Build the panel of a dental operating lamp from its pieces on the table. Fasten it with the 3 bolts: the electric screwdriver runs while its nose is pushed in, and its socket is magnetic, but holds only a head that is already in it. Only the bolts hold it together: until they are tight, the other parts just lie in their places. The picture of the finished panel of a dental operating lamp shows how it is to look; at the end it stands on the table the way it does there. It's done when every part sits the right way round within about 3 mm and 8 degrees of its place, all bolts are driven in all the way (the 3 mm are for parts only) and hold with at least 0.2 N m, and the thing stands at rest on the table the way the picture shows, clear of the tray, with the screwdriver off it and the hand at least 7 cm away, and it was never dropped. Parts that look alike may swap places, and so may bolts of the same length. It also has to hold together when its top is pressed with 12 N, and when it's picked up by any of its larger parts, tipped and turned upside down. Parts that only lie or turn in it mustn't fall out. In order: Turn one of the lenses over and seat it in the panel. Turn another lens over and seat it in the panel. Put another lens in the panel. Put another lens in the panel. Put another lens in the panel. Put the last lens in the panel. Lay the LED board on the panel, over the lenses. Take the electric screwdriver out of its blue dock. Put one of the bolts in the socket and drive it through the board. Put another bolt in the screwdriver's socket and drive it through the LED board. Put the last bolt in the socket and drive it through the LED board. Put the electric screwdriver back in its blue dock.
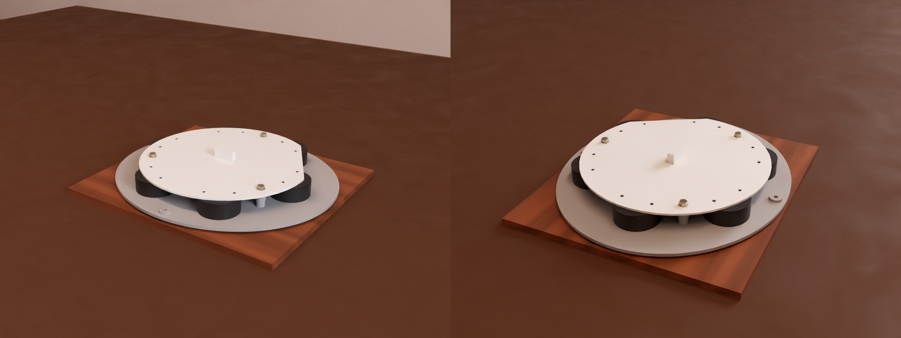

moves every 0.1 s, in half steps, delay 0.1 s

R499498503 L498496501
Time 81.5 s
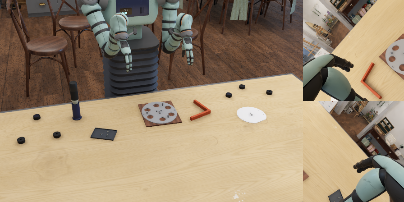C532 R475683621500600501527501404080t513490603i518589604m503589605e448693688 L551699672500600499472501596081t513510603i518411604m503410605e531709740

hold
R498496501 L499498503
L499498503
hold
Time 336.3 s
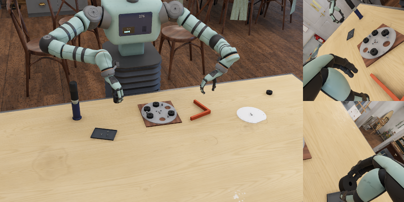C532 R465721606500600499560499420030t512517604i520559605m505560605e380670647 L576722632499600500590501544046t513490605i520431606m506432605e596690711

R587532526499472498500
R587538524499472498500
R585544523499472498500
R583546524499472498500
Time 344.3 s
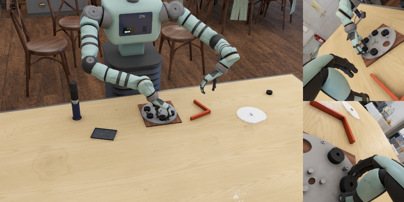C532 R520757621500600500594500467037t512513605i521563605m505563605e428694644 L576722632499600500590501544046t513490605i520431606m506432605e596690711

hold
Ri499502500
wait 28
R497496502
R497494502
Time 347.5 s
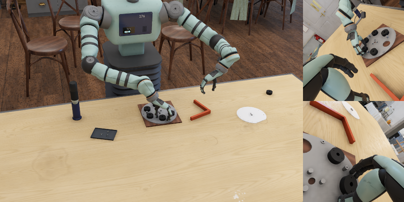C532 R520757621500600500594500467046t512510605i520568605m505568605e428694644 L576722632499600500590501544046t513490605i520431606m506432605e596690711

R495492503
hold
hold
R498496501t501503500i500498500m500498500
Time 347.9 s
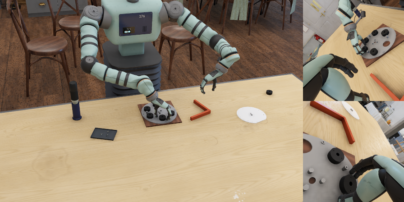C532 R519756621500600500594500467046t512510605i520568605m505568605e427693643 L576722632499600500590501544046t513490605i520431606m506432605e596690711

Rt501508500i500492500m500492500
Rt500512500i500488500m500488500
Rt500512500i500488500m500488500
Rt500511500i500491500m500491500
Rt500503499i500499500m500499499
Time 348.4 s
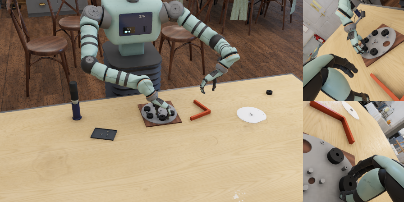C532 R519756621500600500594500467030t513517605i520560606m505560606e427693643 L577722632499600500590501544046t513490605i520431606m506432605e596690711

Rt501508498i499498499m500497498
hold
Rt501511498i499493499m500492498
Ri499492499
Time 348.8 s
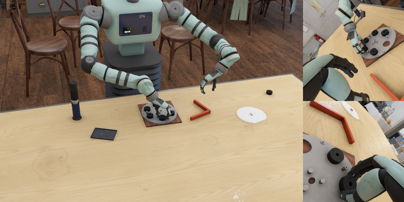C532 R519756621500600500594500467030t513518605i520561606m505561606e427693643 L576722632499600500590501544046t513490605i520431606m506432605e596690711

hold
hold
Ri499494498
hold
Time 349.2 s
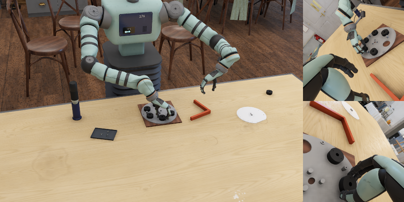C532 R519756621500600500594500467029t513517605i520559606m505560606e427693643 L577722632499600500590501544046t513490605i520431606m506432605e596690711

hold
hold
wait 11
R498498504
hold
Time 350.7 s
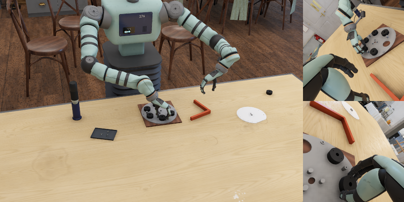C532 R519756621500600500594500467029t513517605i520560605m505560606e427693643 L576722632499600500590501544046t513490605i520431606m506432605e596690711

hold
hold
hold
hold
hold
hold
hold
hold
hold
Rt502511498
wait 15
R497496502
